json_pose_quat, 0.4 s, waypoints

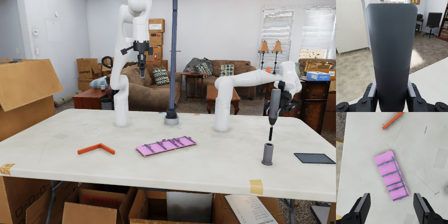R 431 -91 397, 0 0 -100, -97 -26 0, 62. L 500 510 248, 83 -49 -27, -50 -86 0, 37. Camera 1583 190 542, -95 -13 -28, -13 99 0
{"right": {"position": [0.431, -0.091, 0.397], "rotation": [0.001, -0.794, 0.608, 0.002], "gripper": 0.062}, "left": {"position": [0.500, 0.510, 0.248], "rotation": [0.158, 0.769, -0.207, 0.583], "gripper": 0.037}}

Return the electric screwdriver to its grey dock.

{"right": {"gripper": 0.061}, "left": {"position": [0.500, 0.508, 0.202], "rotation": [0.157, 0.767, -0.208, 0.587], "gripper": 0.027}}
